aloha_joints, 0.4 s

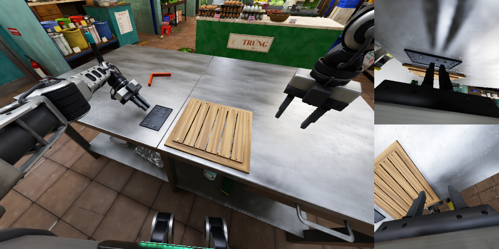R joints 85 62 -70 114 -86 106 -93, 391 -269 930, 0 0 -100, -57 -82 0, 54. L joints 76 21 -80 11 -56 100 -118, 557 230 798, -21 -70 -68, 96 -29 0, 12. Torso joints 316. Base. Head 4 48. Camera 118 6 1187, 66 5 -75, 8 -100 0
[1.322, 0.363, -1.388, 0.200, -0.978, 1.751, -2.051, 0.11, 1.477, 1.084, -1.215, 1.996, -1.495, 1.842, -1.618, 0.49, 0.316, 0.000, 0.000, 0.000, 0.076, 0.844]

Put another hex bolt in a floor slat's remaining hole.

[1.309, 0.401, -1.382, 0.286, -0.976, 1.721, -2.012, 0.11, 1.476, 1.083, -1.215, 1.997, -1.496, 1.842, -1.618, 0.49, 0.316, 0.000, 0.000, 0.000, 0.074, 0.844]
